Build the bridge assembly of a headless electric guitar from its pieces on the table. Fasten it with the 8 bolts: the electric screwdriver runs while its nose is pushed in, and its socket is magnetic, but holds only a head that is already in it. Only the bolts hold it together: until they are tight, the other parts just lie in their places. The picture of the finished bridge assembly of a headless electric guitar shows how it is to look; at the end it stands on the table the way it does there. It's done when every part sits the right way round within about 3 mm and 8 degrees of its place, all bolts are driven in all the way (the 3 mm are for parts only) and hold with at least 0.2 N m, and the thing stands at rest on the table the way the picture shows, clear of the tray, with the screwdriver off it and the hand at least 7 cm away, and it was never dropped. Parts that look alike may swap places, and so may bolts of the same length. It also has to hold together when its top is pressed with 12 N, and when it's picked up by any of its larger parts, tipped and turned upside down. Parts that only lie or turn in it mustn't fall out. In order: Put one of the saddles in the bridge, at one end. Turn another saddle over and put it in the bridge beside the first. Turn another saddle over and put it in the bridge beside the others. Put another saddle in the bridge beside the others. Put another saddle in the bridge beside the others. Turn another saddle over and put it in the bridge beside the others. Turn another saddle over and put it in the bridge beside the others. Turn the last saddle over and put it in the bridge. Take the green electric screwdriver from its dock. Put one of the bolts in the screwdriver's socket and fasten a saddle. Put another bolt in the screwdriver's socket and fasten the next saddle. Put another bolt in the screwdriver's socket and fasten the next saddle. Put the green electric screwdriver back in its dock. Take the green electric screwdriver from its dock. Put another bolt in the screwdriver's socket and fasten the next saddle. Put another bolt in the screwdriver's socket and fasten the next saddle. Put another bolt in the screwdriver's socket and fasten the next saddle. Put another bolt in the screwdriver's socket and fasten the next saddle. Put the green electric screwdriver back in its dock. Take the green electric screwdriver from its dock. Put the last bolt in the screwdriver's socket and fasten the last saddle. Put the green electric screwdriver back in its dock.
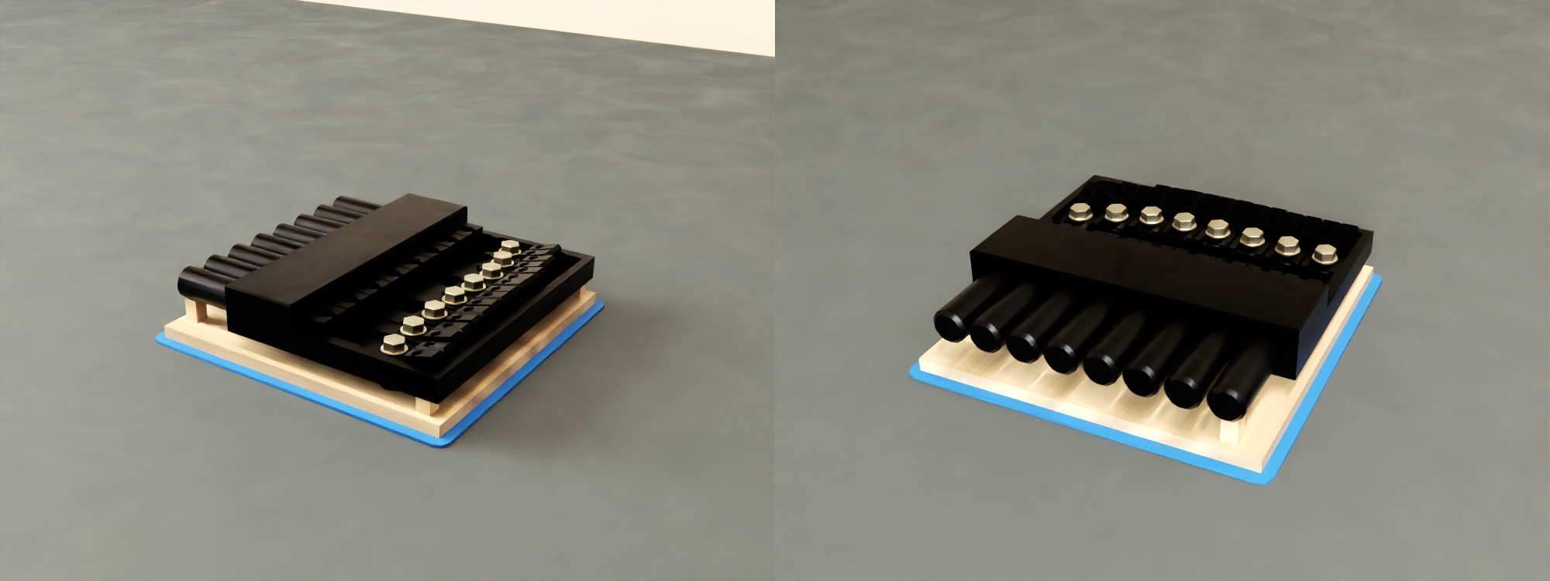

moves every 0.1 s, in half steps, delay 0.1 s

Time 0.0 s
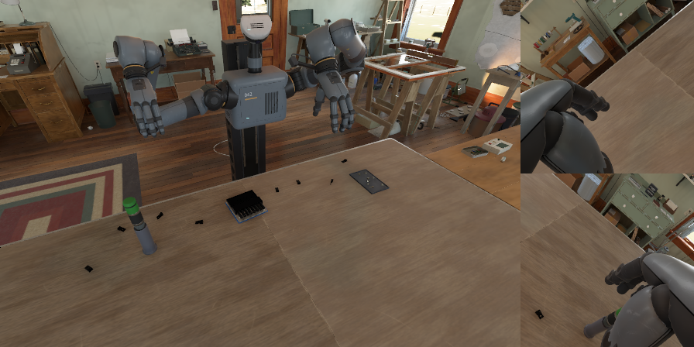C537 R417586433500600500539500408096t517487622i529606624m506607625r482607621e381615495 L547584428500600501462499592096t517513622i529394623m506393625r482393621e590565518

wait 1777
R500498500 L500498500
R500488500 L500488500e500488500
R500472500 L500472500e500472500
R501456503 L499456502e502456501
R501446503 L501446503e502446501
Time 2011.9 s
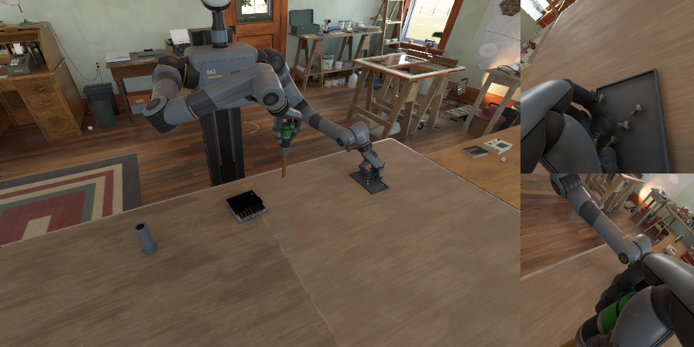C537 R519605442500600502572499570026t517518624i525559625m506562624r486543556e421583439 L619679476499600500424500565005t517468608i525439609m506456575r487459567e550634566

Ri500489496 L500500500
Ri500489496
Ri500489496
Ri500489496
Ri500489496
Ri500489496
Ri500489496
Ri500489496
Ri500489496
Ri500489496
Ri500489496 Lt500498500i500501500
Ri500489496 Lt500494500i500505500
Ri500489496
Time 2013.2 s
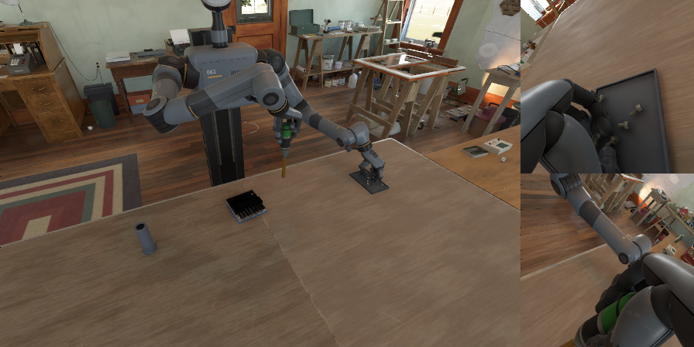C537 R519605442500600502572499570026t517518624i525559625m506562624r486543556e421583439 L619679476499600500424500565004t517468608i525439609m506456575r487459567e550634566

Ri500489496 Li500505500
Ri500489496 Lt500497500i500505500
Ri500489496 Li500505500
Ri500489496 Lt500497500i500505500
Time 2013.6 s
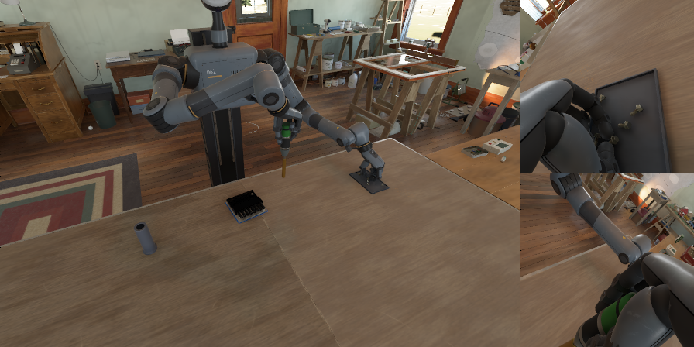C537 R519605442500600502572499570026t517518624i525559625m506562624r486543556e421583439 L619679476499600500424500565000t517462608i525445609m506456575r487459567e550634566

Ri500489496 Lt500501500i500501500
Ri500489496 L499500502t500498499i500502498m500500499r500500499
Ri500489496 Lt501496497i500504496m500500497r500500497
Ri500489496 Lt501494497i499506496
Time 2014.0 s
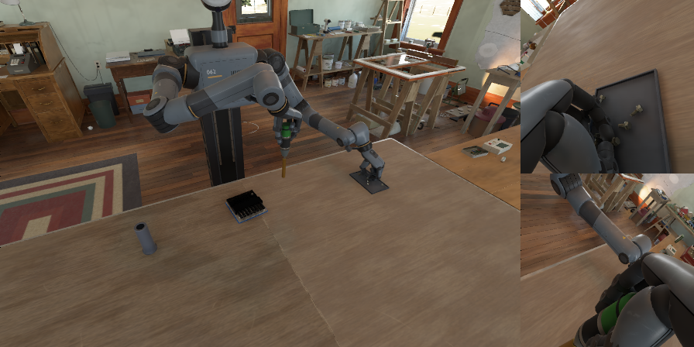C537 R519605442500600502572499570026t517518624i525559625m506562624r486543556e421583439 L619679476499600500424500565000t517462608i524448609m506456575r487459566e550634566

Ri500489496 Lm500500497r500500497
Ri500489496 Lt501496499i500505498m500500497r500500497
Ri500489496 Lm500500497
Ri500489496 Li500504497m500500497r500500497
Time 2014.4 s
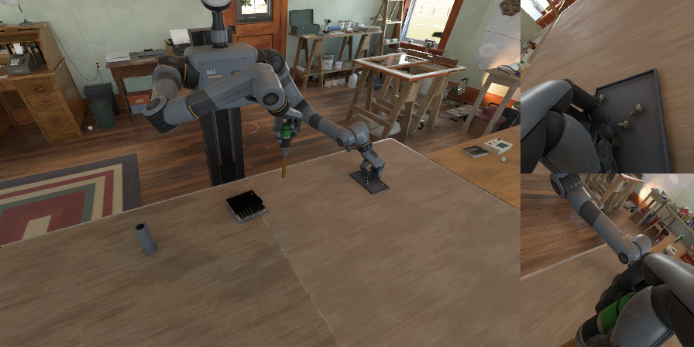C537 R519605442500600502572499570026t517518624i525559625m506562624r486543556e421583439 L619679476499600500424500565000t517460607i524448609m506456571r487459563e550634566

Ri500489496 Lm500500497r500500497
Ri500489496 Lm500500497
Ri500489496 Lt502498499i500503498r500499499
Ri500489496 Lm500500501
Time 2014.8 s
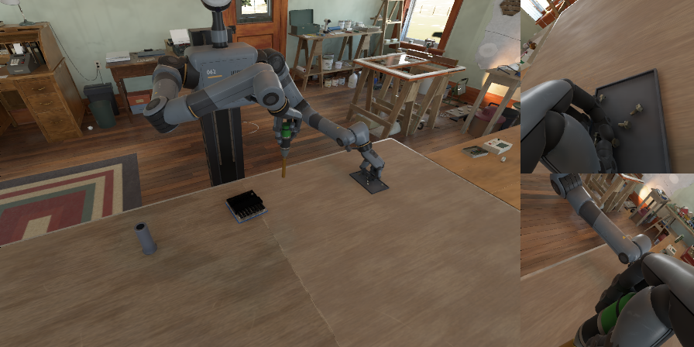C537 R519605442500600502572499570026t517518624i525559625m506562624r486543556e421583439 L619679476499600500424500565000t517460607i524448609m506456567r487459559e550634566

Ri500489496 Lr500499501
Ri500489496
Ri500489496 Lr500500501
Ri500489496
Ri500489496 Lr500500501
Ri500489496
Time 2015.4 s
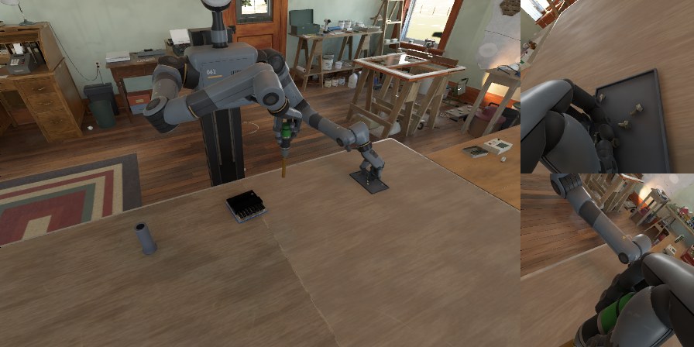C537 R519605442500600502572499570026t517518624i525559625m506562624r486543556e421583439 L619679476499600500424500565000t517461607i524448609m506456568r487458560e550634566

Ri500489496
Ri500489496
Ri500489496
Ri500489496
Ri500489496
Ri500489496
Ri500489496
Ri500489496 L500496500
Ri500489496 L500492500
Ri500489496 L500486500
